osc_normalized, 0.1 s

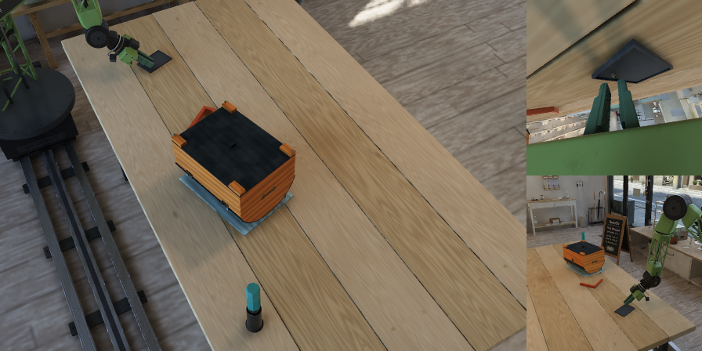R 868 -26 20, 58 40 -71, -57 82 0, 14. Base. Camera 1932 -1367 1368, -26 58 -77, 91 41 -1

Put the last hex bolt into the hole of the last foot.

[-0.005, 0.003, -0.008, 0.000, 0.000, 0.007, 0.73, 0.000, 0.000, 0.000]
